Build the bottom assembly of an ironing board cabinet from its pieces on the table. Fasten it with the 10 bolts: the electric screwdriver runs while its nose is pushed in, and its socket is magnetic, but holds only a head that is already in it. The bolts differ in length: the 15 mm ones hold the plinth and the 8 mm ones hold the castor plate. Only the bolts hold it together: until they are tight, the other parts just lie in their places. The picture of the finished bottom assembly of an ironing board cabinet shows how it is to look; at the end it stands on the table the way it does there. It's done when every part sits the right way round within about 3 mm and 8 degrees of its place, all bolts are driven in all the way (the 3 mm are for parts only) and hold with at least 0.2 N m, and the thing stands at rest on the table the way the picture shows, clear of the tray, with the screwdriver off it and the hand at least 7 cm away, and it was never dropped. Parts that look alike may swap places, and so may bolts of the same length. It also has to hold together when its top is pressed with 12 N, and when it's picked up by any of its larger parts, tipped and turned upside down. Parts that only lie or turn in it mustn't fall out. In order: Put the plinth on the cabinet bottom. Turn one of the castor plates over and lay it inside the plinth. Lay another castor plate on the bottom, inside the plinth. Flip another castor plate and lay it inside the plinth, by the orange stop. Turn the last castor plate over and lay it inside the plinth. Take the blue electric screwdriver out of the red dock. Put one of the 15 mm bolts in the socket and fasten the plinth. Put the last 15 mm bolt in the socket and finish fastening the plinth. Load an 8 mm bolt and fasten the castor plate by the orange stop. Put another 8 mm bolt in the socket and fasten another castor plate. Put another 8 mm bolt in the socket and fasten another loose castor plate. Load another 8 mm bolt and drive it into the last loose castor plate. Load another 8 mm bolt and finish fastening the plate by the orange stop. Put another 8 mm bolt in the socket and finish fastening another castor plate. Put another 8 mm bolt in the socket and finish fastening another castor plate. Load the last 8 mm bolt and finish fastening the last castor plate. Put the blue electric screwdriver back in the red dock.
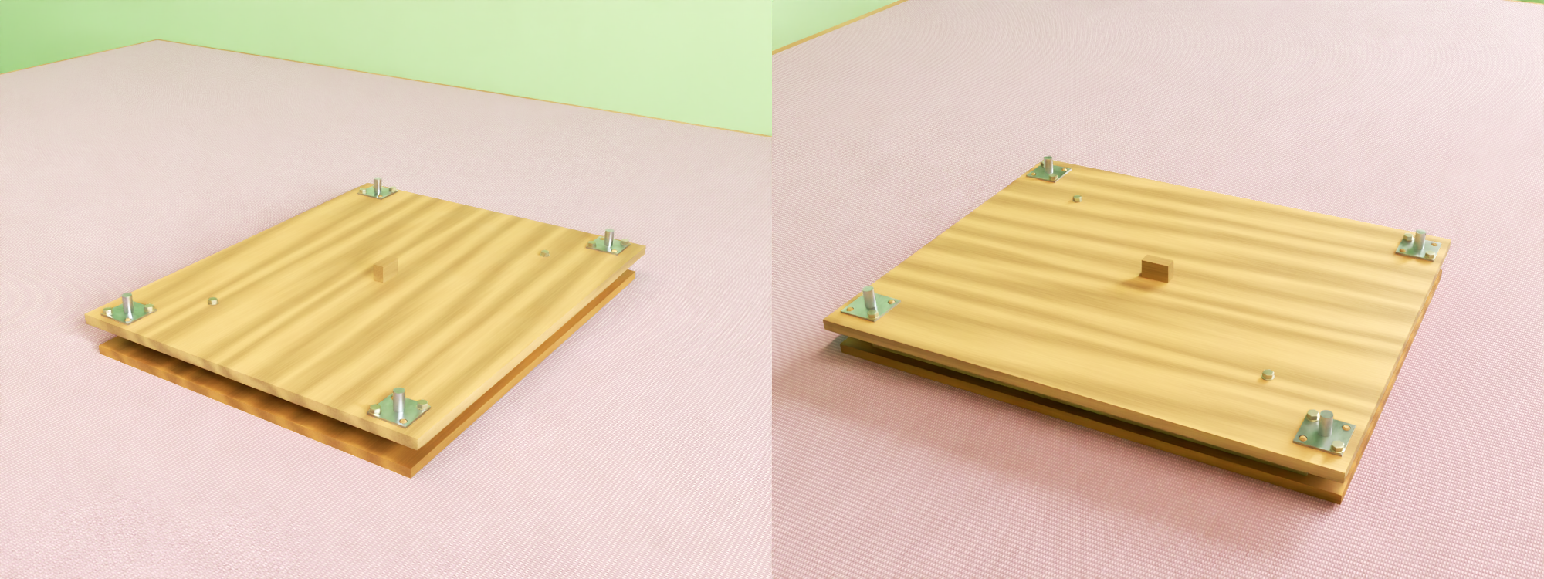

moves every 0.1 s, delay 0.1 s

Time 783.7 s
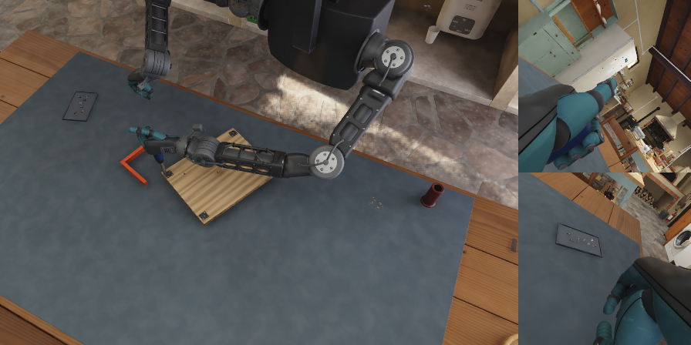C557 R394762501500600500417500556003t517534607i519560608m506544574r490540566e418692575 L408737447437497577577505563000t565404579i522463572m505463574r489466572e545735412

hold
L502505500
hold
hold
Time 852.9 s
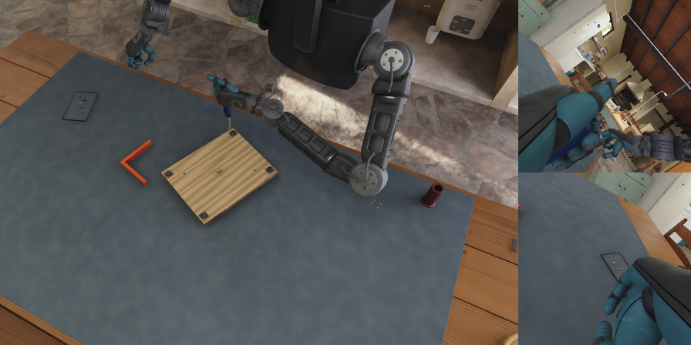C557 R388762538501600499414500450002t517534606i518560607m507543574r490540566e450643590 L465730493459495591591504541000t565404579i522465570m505465572r489468569e576744404

L499502500
L499505500
L499506500
L499506499
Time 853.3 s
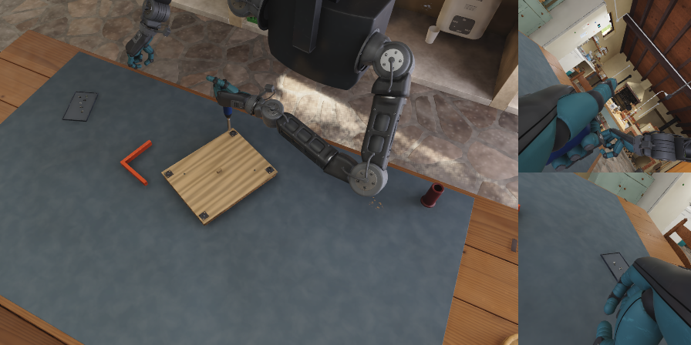C557 R388762538501600499414500450002t517534606i518560607m507543574r490540566e450643590 L464731493459495591591504541000t565404579i522465570m505465572r489468569e577745404

L499504499
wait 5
L500500500
hold
hold
L500501500
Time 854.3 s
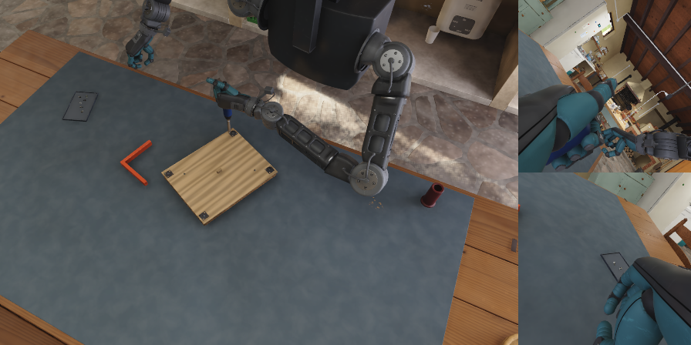C557 R388762538501600499414500450002t517534606i518560607m507543574r490540566e450643590 L464733493459495591591504541000t565404579i522465570m505465572r489468569e578746405

hold
hold
L500500500
L500501500
hold
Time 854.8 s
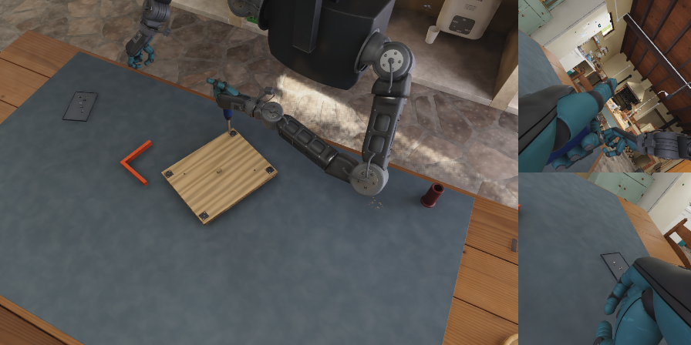C557 R388762538501600499414500450002t517534606i518560607m507543574r490540566e450643590 L464734493459495591591504541000t565404579i522465570m505465572r489468569e578747406

hold
L500500500
L500501500
hold
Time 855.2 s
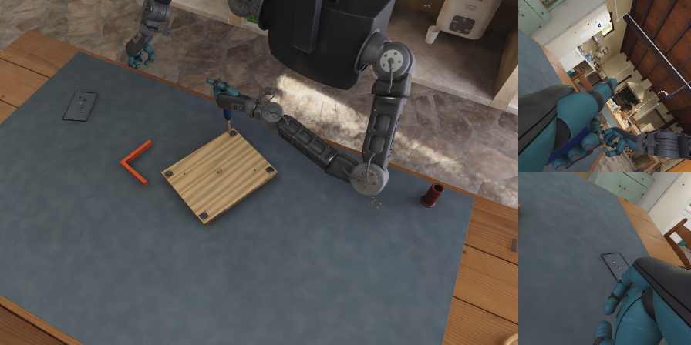C557 R388762538501600499414500450002t517534606i518560607m507543574r490540566e450643590 L464734493459495591591504541000t565404579i522465570m505465572r489468569e578747406

hold
hold
hold
Le512520520
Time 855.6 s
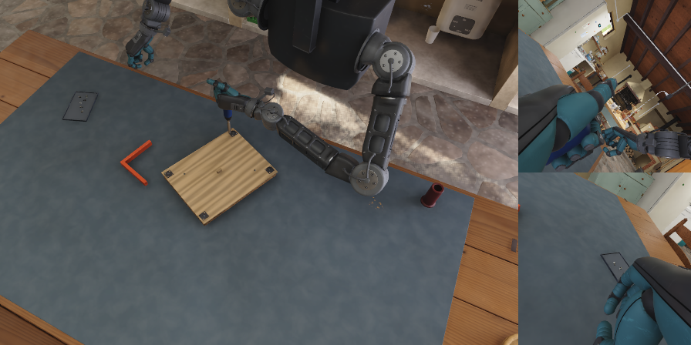C557 R388762538501600499414500450002t517534606i518560607m507543574r490540566e450643590 L464734493459495591591504541000t565404579i522465570m505465572r489468569e578747406

hold
hold
hold
hold
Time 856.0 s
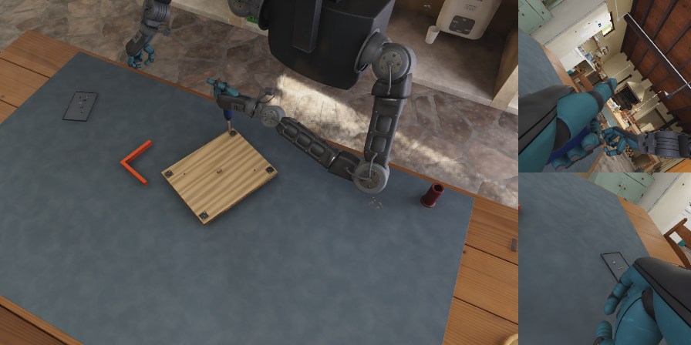C557 R388762539501600500414500450002t517534606i518560607m507543574r490540566e450643590 L464734493459495591591504541000t565404579i522465570m505465572r489468569e581752412

hold
hold
hold
hold
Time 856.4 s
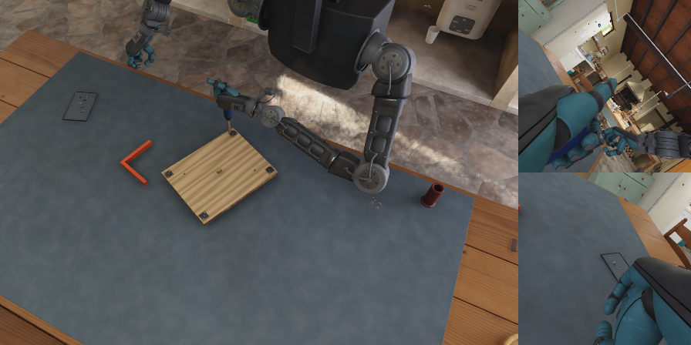C557 R388762539501600499414500450002t517534606i518560607m507543574r490540566e450643590 L464734493459495591591504541000t565404579i522465570m505465572r489468569e581752412

hold
hold
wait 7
L500502500
L500505500
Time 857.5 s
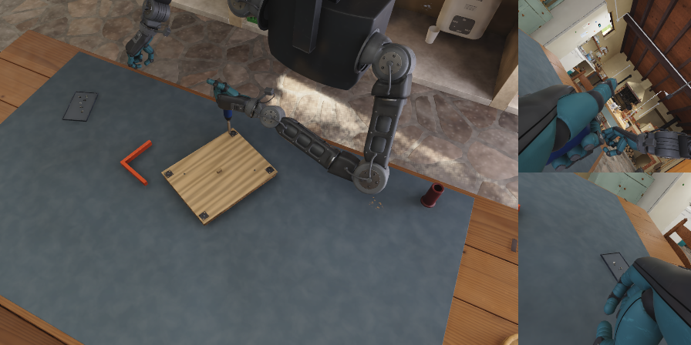C557 R388762538501600499414500450002t517534606i518560607m507543574r490540566e450643590 L464734493459495591591504541000t565404579i522465570m505465572r489468569e581752412

L500507501
L500508501
L500507501
hold
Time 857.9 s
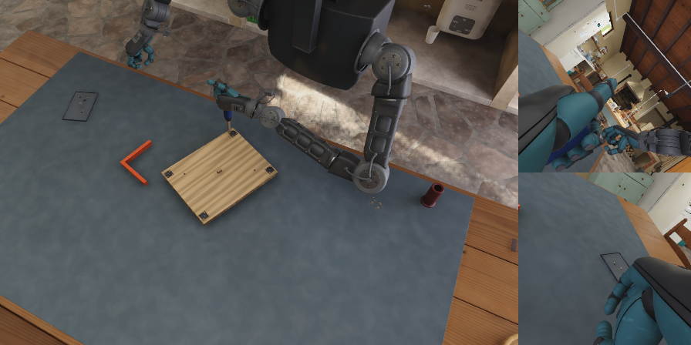C557 R388762538501600499414500450002t517534606i518560607m507543574r490540566e450643590 L464736493459496591591505541000t565404579i522465570m505465572r489468569e582753412

hold
L500505500
hold
L499506500
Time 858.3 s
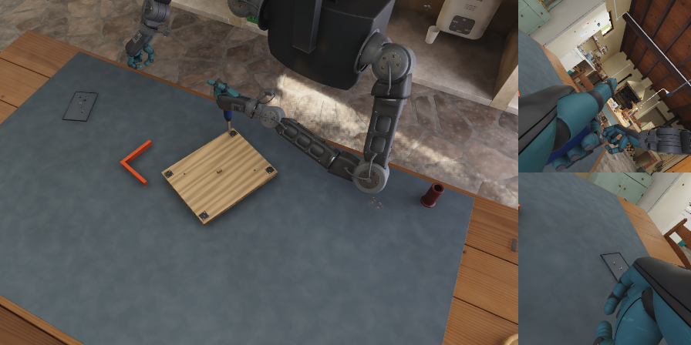C557 R388762538501600499414500450002t517534606i518560607m507543574r490540566e450644590 L464736493459497591591505541000t565404579i522465570m505465572r489468569e582753412

hold
hold
hold
L501505498
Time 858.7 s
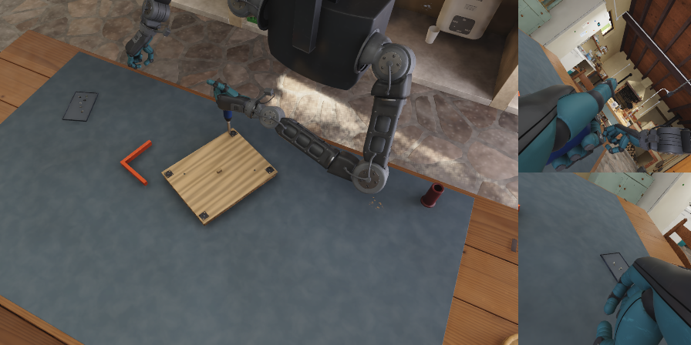C557 R388762538501600499414500450002t517534606i518560607m507543574r490540566e450644590 L464736494459497591591505541000t565404579i522465570m505465572r489468569e581753412

hold
L500505497
hold
L500506498
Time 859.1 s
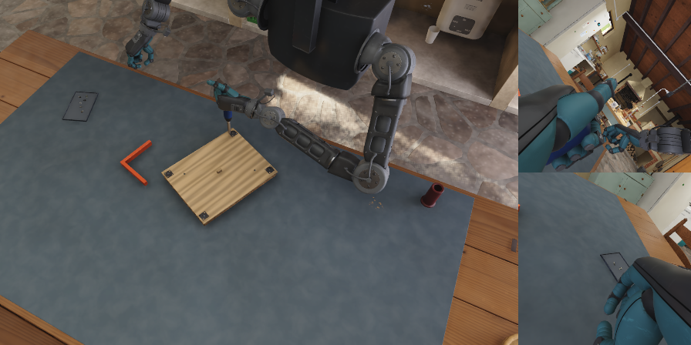C557 R388762538501600499414500450002t517534606i518560607m507543574r490540566e450643590 L464736493459497591591505541000t565404579i522465570m505465572r489468569e582753412

L500506499
L500506500
hold
hold
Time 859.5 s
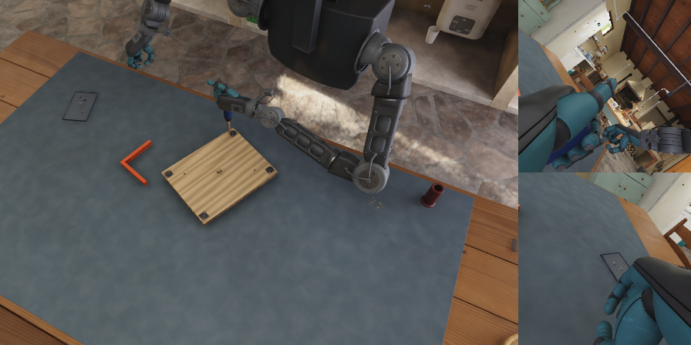C557 R388762538501600499414500450002t517534606i518560607m507543574r490540566e450643590 L464737493459497591591505541000t565404579i522465570m505465572r489468569e582753412

L500505499
hold
hold
L500505499
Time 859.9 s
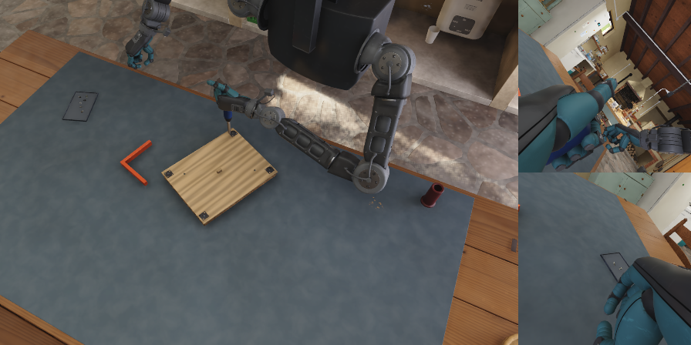C557 R388762538501600499414500450002t517534606i518560607m507543574r490540566e450643590 L464737493459497591591505541000t565404579i522465570m505465572r489468569e582753412

L500506499
hold
hold
hold
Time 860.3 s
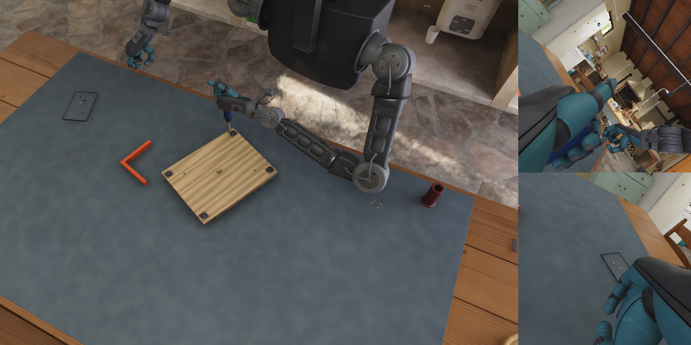C557 R388762538501600499414500450002t517534606i518560607m507543574r490540566e450643590 L464737493459497591591505541000t565404579i522465570m505465572r489468569e582753412

hold
hold
hold
hold
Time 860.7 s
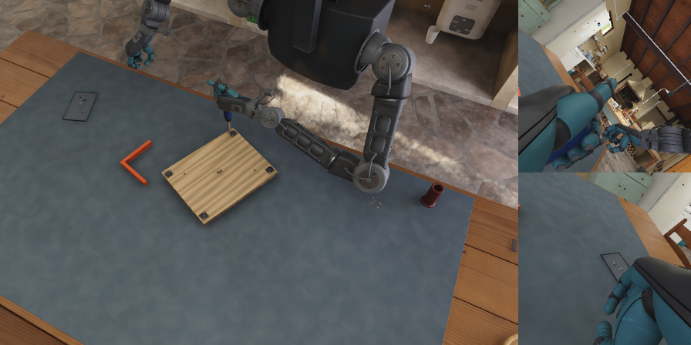C557 R388762538501600499414500450002t517534606i518560607m507543574r490540566e450643590 L464737493459497591591505541000t565404579i522465570m505465572r489468569e582753412

hold
L500506499m500498493
hold
hold
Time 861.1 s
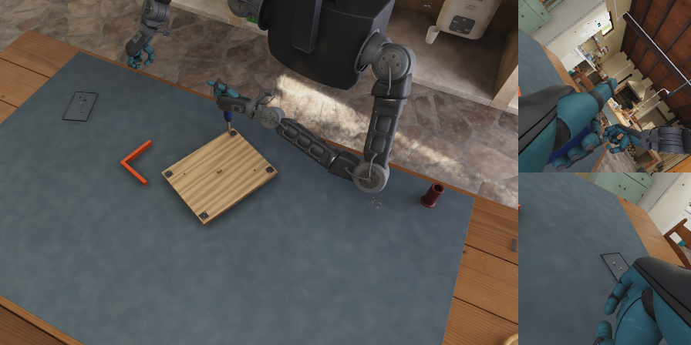C557 R388762538501600499414500450002t517534606i518560607m507543574r490540566e450643590 L464737493459497591591505541000t565404579i522465570m505465572r489468569e582753413

hold
L500505499
hold
L500506499
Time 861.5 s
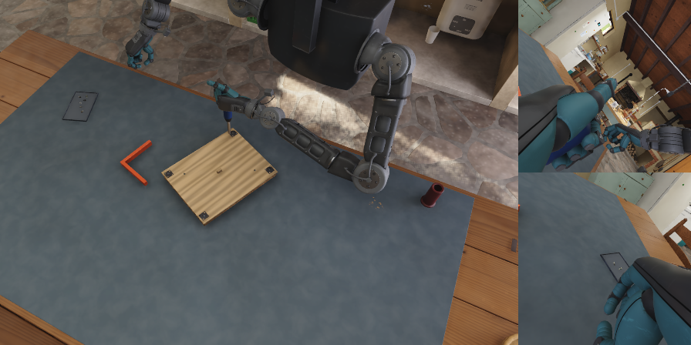C557 R388762538501600499414500450002t517534606i518560607m507543574r490540566e450643590 L464737493459497591591505541000t565404579i522465570m505465571r489468569e582753412

hold
hold
L500505499
hold
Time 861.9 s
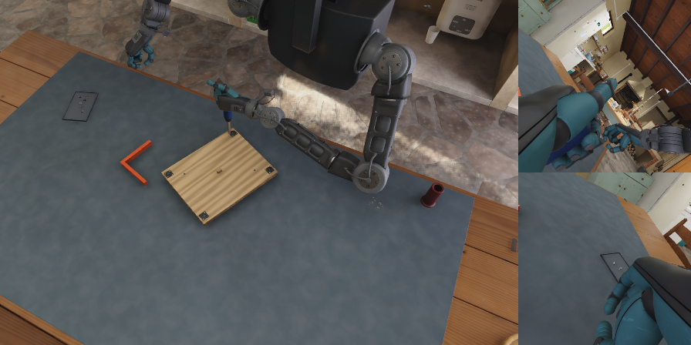C557 R388762538501600499414500450002t517534606i518560607m507543574r490540566e450643590 L464737493459497591591505541000t565404579i522465570m505465571r489468569e582753412

hold
hold
hold
hold
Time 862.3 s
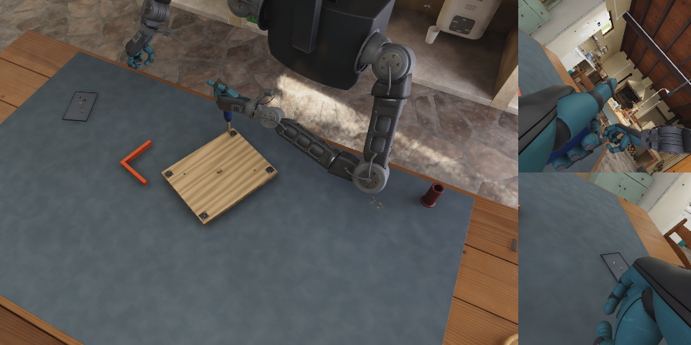C557 R388762538501600499414500450002t517534606i518560607m507543574r490540566e450643590 L464737493459497591591505541000t565404579i522465570m505465571r489468569e582753412

Le520529542
hold
hold
hold
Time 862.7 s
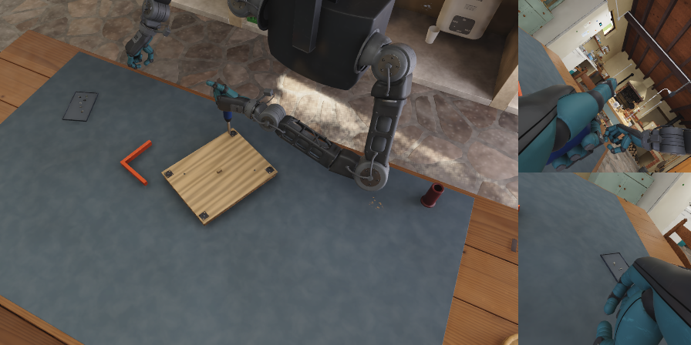C557 R388762538501600499414500450002t517534606i518560607m507543574r490540566e450643590 L464737493459497591591504541000t565404579i522465570m505465571r489468569e584757418

hold
hold
hold
hold
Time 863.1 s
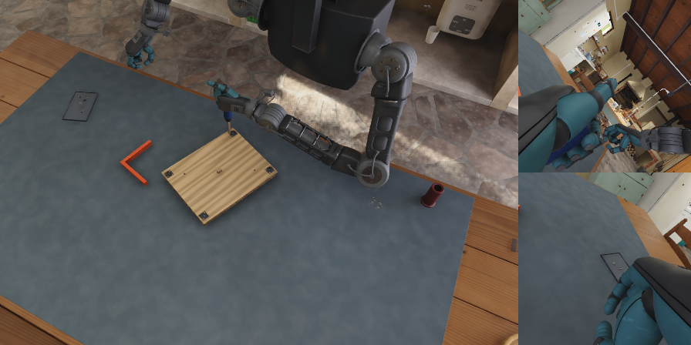C557 R388762538501600499414500450002t517534606i518560607m507543574r490540566e450643590 L464737493459497591591505541000t565404579i522465570m505465571r489468569e586760423

hold
hold
hold
hold
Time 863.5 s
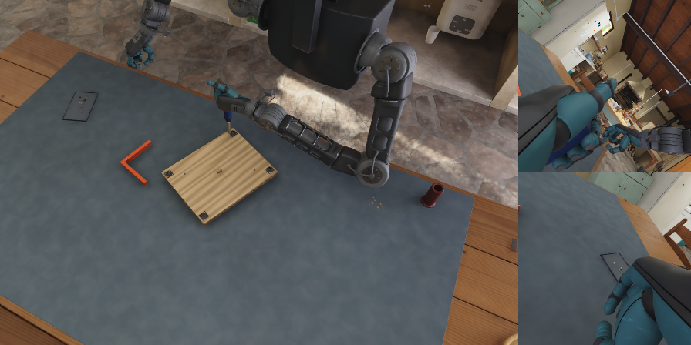C557 R388762538501600499414500450002t517534606i518560607m507543574r490540566e450643590 L464737493459497591591505541000t565404579i522465570m505465571r489468569e586760423

hold
hold
hold
hold
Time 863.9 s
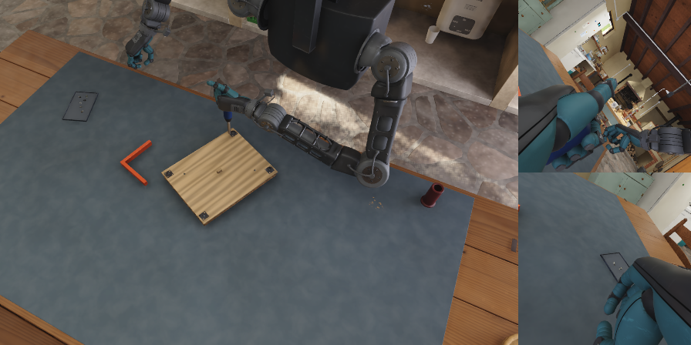C557 R388762538501600499414500450002t517534606i518560607m507543574r490540566e450643590 L464737493459497591591505541000t565404579i522465570m505465571r489468569e586760423

hold
hold
hold
hold
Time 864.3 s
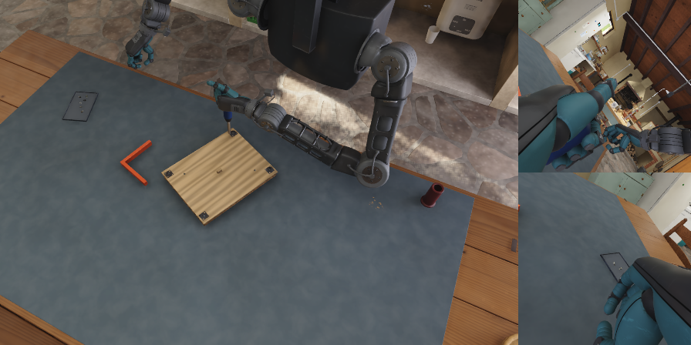C557 R388762538501600499414500450002t517534606i518560607m507543574r490540566e450643590 L464737493459497591591505541000t565404579i522465570m505465571r489468569e586760423

hold
hold
hold
hold
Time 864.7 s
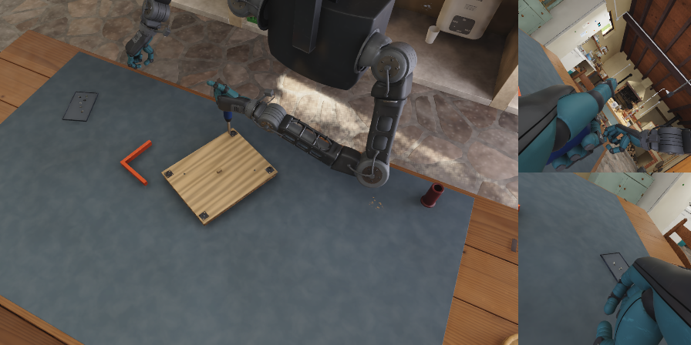C557 R388762538501600499414500450002t517534606i518560607m507543574r490540566e450643590 L464737493459497591591505541000t565404579i522465570m505465571r489468569e586760423

hold
hold
hold
hold
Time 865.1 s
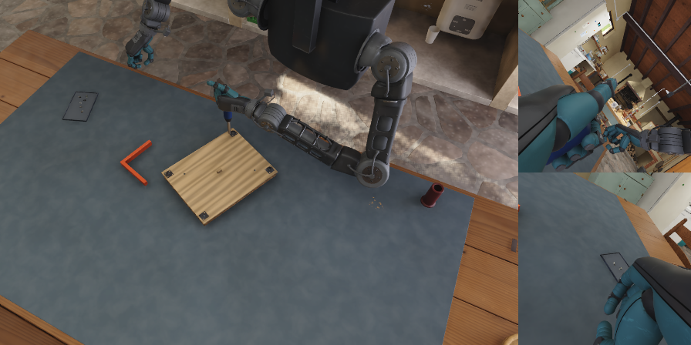C557 R388762538501600499414500450002t517534606i518560607m507543574r490540566e450643590 L464737493459497591591505541000t565404579i522465570m505465571r489468569e586760423

hold
hold
hold
hold
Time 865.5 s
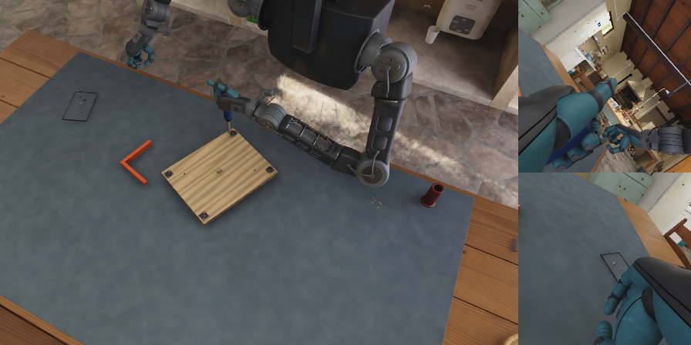C557 R388762538501600499414500450002t517534606i518560607m507543574r490540566e450643590 L464737493459497591591505541000t565404579i522465570m505465571r489468569e586760423

hold
hold
hold
hold
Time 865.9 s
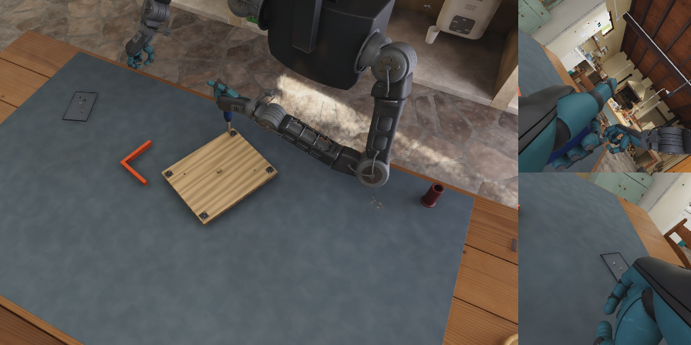C557 R388762538501600499414500450002t517534606i518560607m507543574r490540566e450643590 L464737493459497591591505541000t565404579i522465570m505465571r489468569e586760423

hold
hold
hold
hold
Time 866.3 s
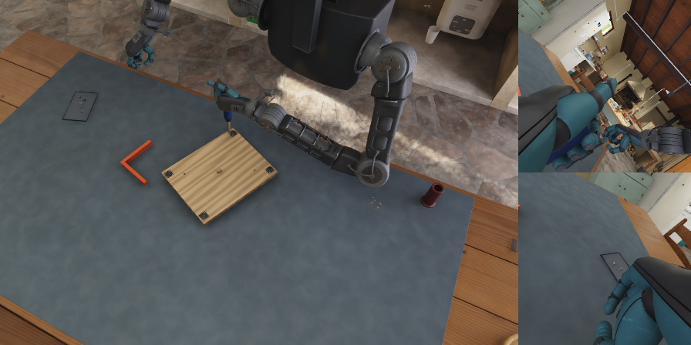C557 R388762538501600499414500450002t517534606i518560607m507543574r490540566e450643590 L464737493459497591591505541000t565404579i522465570m505465571r489468569e586760423

hold
hold
hold
hold
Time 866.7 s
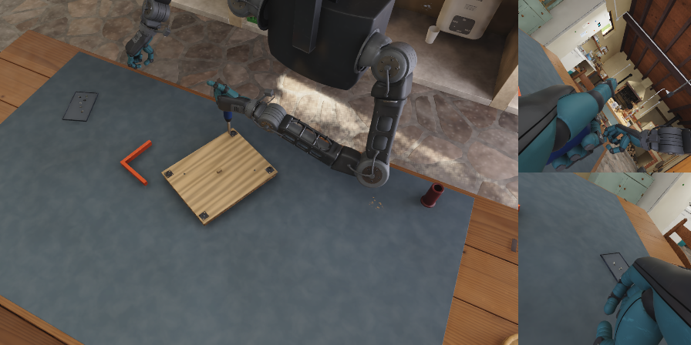C557 R388762538501600499414500450002t517534606i518560607m507543574r490540566e450643590 L464737493459497591591505541000t565404579i522465570m505465571r489468569e586760423

hold
hold
hold
hold
